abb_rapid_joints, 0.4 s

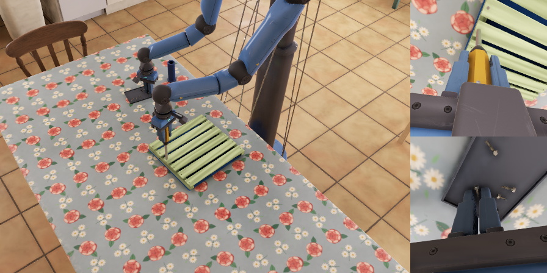R joints 23 4 69 -1 -73 124, 398 -352 15, -2 -1 -100, 55 -83 0, 10. L joints -13 26 69 0 -95 -60, 579 105 189, 0 0 -100, -96 -30 0, 29. Torso joints 826. Base. Camera 1132 1090 1414, -41 -54 -74, -81 59 2
T_ROB_R: MoveAbsJ [22.6,3.5,68.7,-0.6,-73.2,124.3], vmax, fine, tool0;
T_ROB_R: g_MoveTo 10.1;
T_ROB_L: MoveAbsJ [-12.6,26.0,69.1,-0.1,-95.2,-60.2], vmax, fine, tool0;
T_ROB_L: g_MoveTo 28.6;
Set_torso [826.0];
Set_base [0.0,0.0,0.0];

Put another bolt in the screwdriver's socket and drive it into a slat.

T_ROB_R: MoveAbsJ [22.3,3.7,68.1,-1.1,-72.8,125.2], vmax, fine, tool0;
T_ROB_R: g_MoveTo 0.1;
T_ROB_L: MoveAbsJ [-12.6,26.2,69.1,-0.1,-95.4,-60.1], vmax, fine, tool0;
T_ROB_L: g_MoveTo 0.3;
Set_base [-0.1,0.0,0.0];
